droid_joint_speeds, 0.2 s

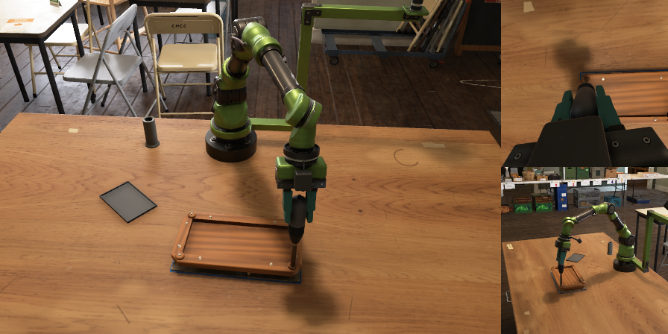R joints -20 34 2 68 -27 76 -3, 521 190 207, 24 2 -97, 10 -100 0, 35. Camera 1166 121 830, -79 -4 -61, -6 100 1

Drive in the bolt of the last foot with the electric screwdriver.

[0.00, 0.00, 0.00, 0.00, 0.00, 0.00, 0.00, 0.74]
